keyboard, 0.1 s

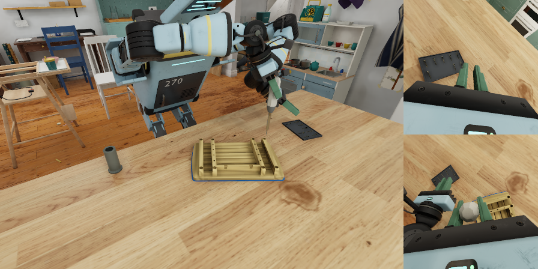R 249 273 673, 50 86 -4, -9 0 -100, 30. L 366 385 751, 77 56 -32, -29 -14 -95, 14. Base. Camera 506, -1 55 84, 100 1 0

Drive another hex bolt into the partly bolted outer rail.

R> a1 f6 x30 L> d8 f2 w4 i1 q1 j4 x3
